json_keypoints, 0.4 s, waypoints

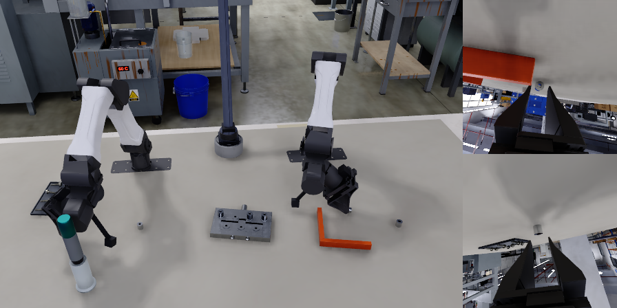R 381 -465 38, -25 -71 -66, 94 -34 1, 31. L 344 309 17, 18 73 -66, -97 25 1, 31. Camera 1211 -80 847, -81 6 -58, 8 100 -1
{"right": {"points": [410.6, -379.4, 116.2, 356.7, -456.3, 37.2, 404.9, -473.7, 37.9]}, "left": {"points": [322.2, 222.0, 97.0, 319.1, 315.4, 17.6, 368.3, 302.7, 16.9]}}

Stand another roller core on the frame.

{"left": {"points": [323.3, 221.7, 95.7, 320.7, 314.9, 16.0, 369.9, 302.2, 15.7]}}
